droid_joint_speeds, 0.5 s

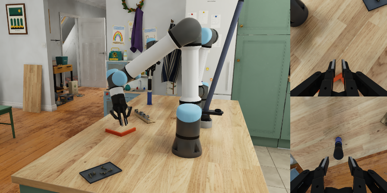R joints -21 -10 110 100 90 -1, 493 -443 275, 1 0 -100, 35 94 0, 50. L joints -3 3 123 106 107 -53, 415 375 107, -34 29 -89, 78 61 -10, 15. Camera -59 1540 522, 28 -94 -21, -96 -29 1

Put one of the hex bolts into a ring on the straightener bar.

[0.00, 0.00, 0.00, 0.00, 0.00, 0.00, 0.41, -0.50, 0.20, -0.18, -0.25, 0.23, 0.26, 0.82]
